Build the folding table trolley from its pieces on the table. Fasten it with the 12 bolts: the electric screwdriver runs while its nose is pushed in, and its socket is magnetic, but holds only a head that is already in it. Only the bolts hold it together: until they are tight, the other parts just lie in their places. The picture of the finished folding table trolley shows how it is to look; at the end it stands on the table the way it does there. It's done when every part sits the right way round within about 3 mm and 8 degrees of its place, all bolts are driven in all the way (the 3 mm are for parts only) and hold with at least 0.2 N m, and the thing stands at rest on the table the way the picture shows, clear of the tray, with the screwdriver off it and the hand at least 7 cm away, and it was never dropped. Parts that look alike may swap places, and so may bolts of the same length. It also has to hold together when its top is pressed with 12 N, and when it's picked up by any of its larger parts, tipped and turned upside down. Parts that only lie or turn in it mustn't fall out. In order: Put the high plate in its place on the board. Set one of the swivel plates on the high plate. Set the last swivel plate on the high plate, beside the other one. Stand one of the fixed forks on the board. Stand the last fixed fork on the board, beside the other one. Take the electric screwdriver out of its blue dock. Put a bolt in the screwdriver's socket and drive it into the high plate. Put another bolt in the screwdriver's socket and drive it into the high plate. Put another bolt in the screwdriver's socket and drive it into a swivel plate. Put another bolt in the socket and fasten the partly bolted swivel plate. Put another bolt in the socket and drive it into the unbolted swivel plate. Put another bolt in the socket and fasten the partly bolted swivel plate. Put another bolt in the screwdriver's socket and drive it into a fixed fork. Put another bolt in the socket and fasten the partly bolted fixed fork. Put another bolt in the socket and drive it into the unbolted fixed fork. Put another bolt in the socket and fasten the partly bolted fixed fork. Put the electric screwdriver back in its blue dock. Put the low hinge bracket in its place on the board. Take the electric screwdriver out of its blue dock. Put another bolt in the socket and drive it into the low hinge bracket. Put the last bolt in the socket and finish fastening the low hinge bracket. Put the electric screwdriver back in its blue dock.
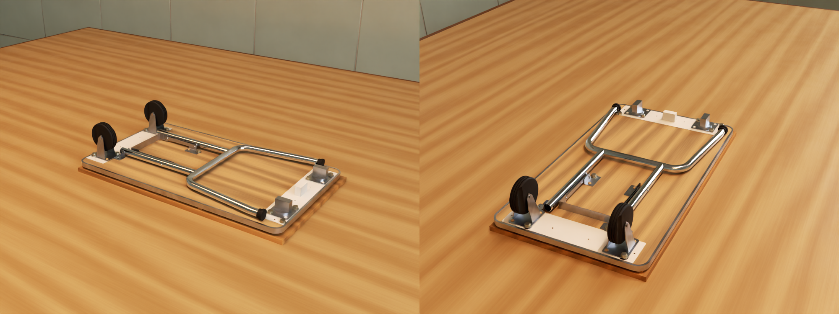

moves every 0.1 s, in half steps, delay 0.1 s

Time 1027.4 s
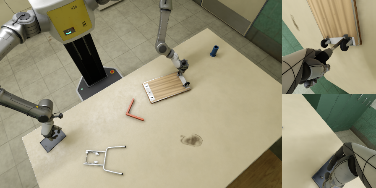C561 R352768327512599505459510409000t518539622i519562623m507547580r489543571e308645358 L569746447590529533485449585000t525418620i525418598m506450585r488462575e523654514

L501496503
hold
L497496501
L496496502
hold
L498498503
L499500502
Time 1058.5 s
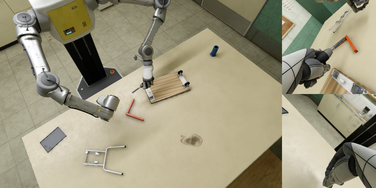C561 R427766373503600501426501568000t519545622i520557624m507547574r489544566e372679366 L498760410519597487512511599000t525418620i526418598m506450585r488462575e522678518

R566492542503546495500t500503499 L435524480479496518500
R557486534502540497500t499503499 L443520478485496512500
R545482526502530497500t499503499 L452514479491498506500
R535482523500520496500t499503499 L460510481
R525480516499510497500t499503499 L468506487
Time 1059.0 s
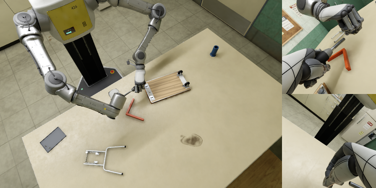C561 R443763383505600502455500589000t519545622i520557624m507547574r489544566e378683371 L483765404509596474507525597000t525418620i526418598m506450585r488462575e515699519

R515482510t499503499 L478500490
R506488506t499503499 Le500500486
R499496502501500498500t499503499e508496503
R497498501t499503499
Rt499503499
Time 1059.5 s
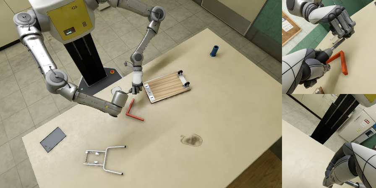C561 R447760384505600502458500591000t519546623i520557624m507547574r489544566e381682372 L479766402509596474507525596000t525418620i526418598m506450585r488462575e514702516

R496496502t499503499
Rt499503499
Rt499503498
Rt499503498
R497500501t499503499
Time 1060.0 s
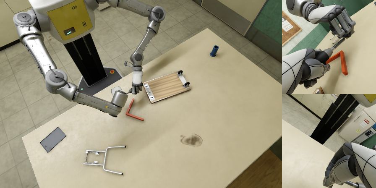C561 R447760385506600502458500591000t519546623i520557624m507547574r489544566e381681372 L479766402509596474507525596000t525418620i526418598m506450585r488462575e514701516

Rt499503499
Rt499503499
R496496502t499503498
Rt499503498
R496498500t499503499
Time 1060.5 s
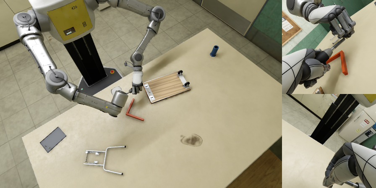C561 R447760385506600502458500591000t519545622i520557624m507547574r489544566e381681372 L479766402509596474507525596000t525418620i526418598m506450585r488462575e514701516

Rt499503499
Rt499503499
Rt499503499
Rt499503499
Rt499503499
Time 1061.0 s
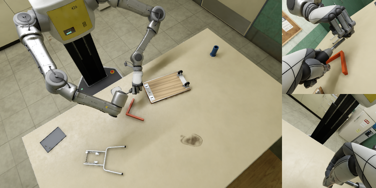C561 R447760384506600503458500591000t519545623i520557624m507547574r489544566e381681372 L479766402509596474507525596000t525418620i526418598m506450585r488462575e514701516

Rt499503499
Rt499503498
Rt499503498
Rt499503499
Rt499503499
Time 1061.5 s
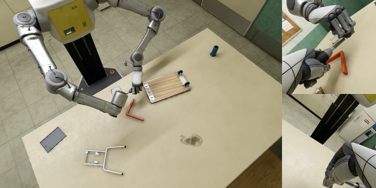C561 R447760384506600503458500591000t519545622i520557624m507547574r489544566e381681372 L479766402509596474507525596000t525418620i526418598m506450585r488462575e514701516

Rt499503499
Rt499503499
Rt499503499
Rt499503499
Rt499503498
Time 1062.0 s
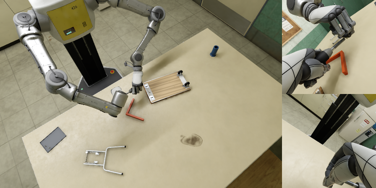C561 R447760384506600503458500591000t519546623i520557624m507547574r489544566e381681372 L479766402509596474507525596000t525418620i526418598m506450585r488462575e514701516

Rt499503498
Rt499503499
R499498502t499503499
R502494497t499503499
R503492495t499503499
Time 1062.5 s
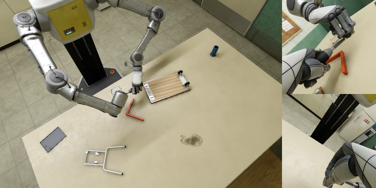C561 R447760384506600503457500590000t519545623i520557624m507547574r489544566e381681372 L479766402509596474507525596000t525418620i526418598m506450585r488462575e514701516

R503492499t499503499
R502494504t499503499
R502496504t499503498
Rt499503498
R498496503t499503499
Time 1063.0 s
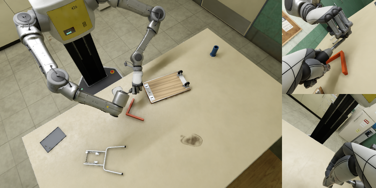C561 R449759384506600503457500590000t519545622i520557624m507547574r489544566e382681373 L479766402509596474507525596000t525418620i526418598m506450585r488462575e514701516

R498496503t499503499
R499496502t499503499
R501496503t499503499
R501494503t499503499
R501494503495502497500t499503499 L496496502503498502500
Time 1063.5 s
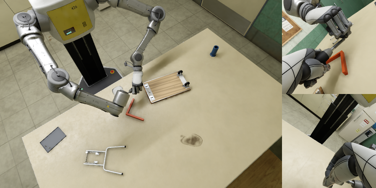C561 R449758385506600503457500591000t519545623i520557624m507547574r489544566e383681373 L479766402509596474507525596000t525418620i526418598m506450585r488462575e514701516

R498496503483506489500t499503498 L491496506516496508500
R495498504473508483500t499503499 L489494510528494516500
R492500505470508481500t499503499 L490492512531492518500
R494498506470508481500t499503499 L490490512532492516500
R496496507470508483500t499503499 L490488512531492518500
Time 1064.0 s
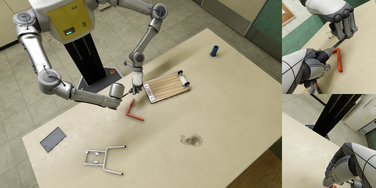C561 R450759385517597481464524590000t519546623i520557624m507547574r489544566e377674368 L477766405498600494499506600000t525417620i526418598m506450585r488462575e517693510

R496496507470508483500t499503499 L490488512531492518500e509436449
R496498507471510482500t499503498 L491488511532492516500
R497498505470510481500t499503498 L490488508532492516500
R496500507470508481500t499503499 L487488509531492518500
R497498505476506485500t499503499 L490486508526494514500
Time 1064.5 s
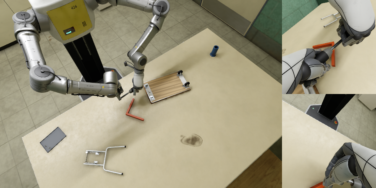C561 R450759385529583452479555581000t519546622i519558624m507547574r489544566e374663365 L475764409481596522492476597000t525417620i526418598m506450585r488462575e520677498

R493498503488502492500t499503499
R493498500t499503499
R490500496t499503499
R489500495t499503499
R489500495t499503499 L497496501
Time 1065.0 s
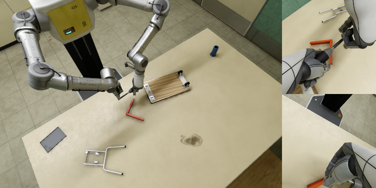C561 R449759385533577445483562577000t519546623i519558624m507547574r489544566e375658365 L474763410475592530492467594000t525417620i526418598m506450585r488462575e519672493

R490500496t499502499 L497496501500500500500
R489500498t500502499
R489500498
R494500498t500503499i500497499
hold
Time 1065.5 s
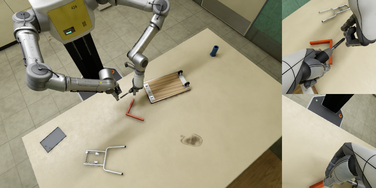C561 R447759384533577445483562577000t519547623i520557623m507547574r489544566e373658364 L474763410475592531492466594000t525417620i526418598m506450585r488462575e519672493

hold
Rt500502499 L497496501498500499500
Rm500500501r500500501
hold
Rm500500502
Rr500500501
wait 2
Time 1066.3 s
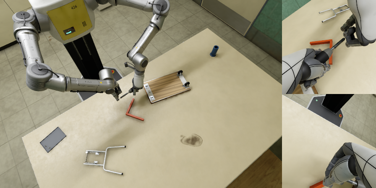C561 R447759384533577445483562577000t519546623i520557624m507547576r489544567e373658364 L473763410476592530492467594000t525417620i526418598m506450585r488462575e519672493

hold
hold
hold
hold
hold
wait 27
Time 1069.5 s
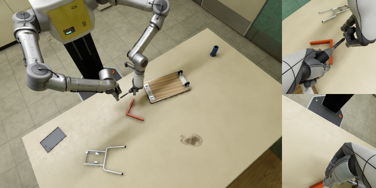C561 R447759384533577445483562577000t519546623i520557624m507547576r489544567e373658364 L473763410476592530492467594000t525417620i526418598m506450585r488462575e519672493

hold
hold
hold
hold
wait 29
R494496501 L501496503
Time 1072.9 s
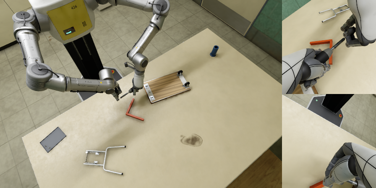C561 R447759384533577445483562577000t519546623i520557624m507547576r489544567e373658364 L473763410476592530492467594000t525417620i526418598m506450585r488462575e519672493

R479488503t500500499i500499499m500500501r500499501 L517490511
R461476506t500496500i500503500m500500502r500499503 L535484523499500497500
R447470494t499494500i499505500m500500502r500499504 L549476534502502489500
R437468479t499494500m500500502 L561470542507504481500e509454523
R437474465m500500502 L568466541509504475500
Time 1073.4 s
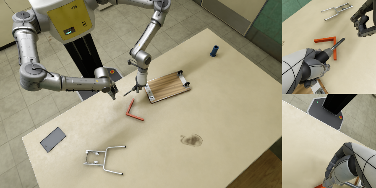C561 R440755383533577445483562577000t518543622i519559623m507547577r489543570e367654362 L481760414479593531491467594000t525417620i526418598m506450585r488462575e521668499

R444482454i500501500m500500502 L571462541510506473500
R451488457 L568460541510506473500
R459488464 L567458543511506471500
R468488472 L568458541511506471500e501458517
R474488478 L571460541511506471500
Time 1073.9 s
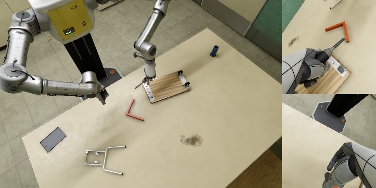C561 R426750373533577445483562577000t518539622i519562624m507547580r489543571e351649357 L501751426503592540487461591000t525417620i526418598m506450585r488462575e523656507

R484492488 L570460542511506471500
L569462544510506469500
L572464544510506469500
L574466545512506470500
L572466544512506470500e498480518
